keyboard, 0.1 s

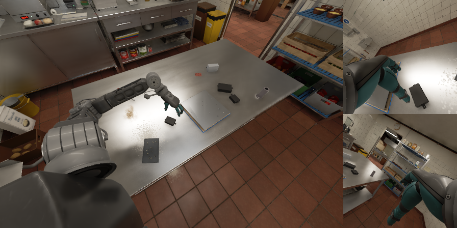R 474 369 -72, 32 87 38, 56 -50 66, 96, tips 15 -12 123, 21 104 125, 4 106 126, -13 107 122. L 4 581 389, 3 100 0, -91 2 41, 78, tips 15 -4 127, 23 -97 127, 6 -96 125, -10 -40 64. Base. Head 60 58. Camera 1476, 0 84 54, 100 0 0

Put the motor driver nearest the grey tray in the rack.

L> a2 f11 thumb 0 27 -2 index 1 -10 -3 middle 0 -12 -1 ring 0 0 3
